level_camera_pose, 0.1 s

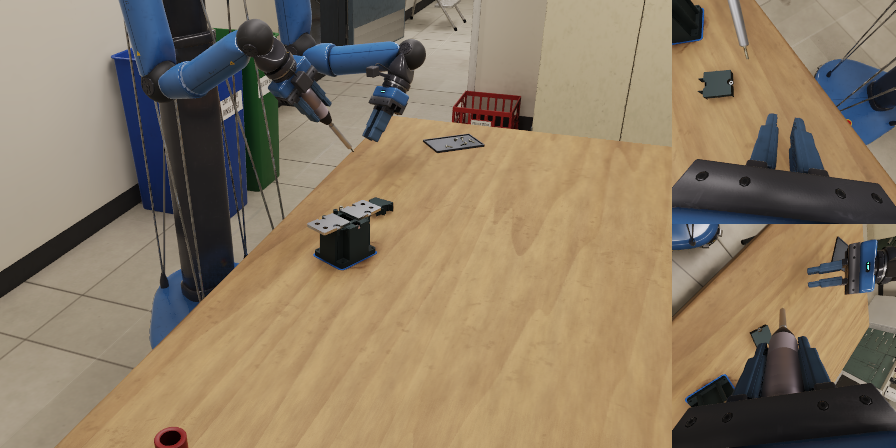R -46 496 1514, 55 78 31, 58 -62 53, 35. L 80 619 1677, -45 79 -41, -46 19 87, 19. Base. Camera 737, -1 46 89, 100 2 0
R488624628555578531558438553035 L520655669455579459454519587019 B500500500

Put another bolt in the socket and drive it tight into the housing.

R492620616549584525560447560026 L526657674460583461477533592017
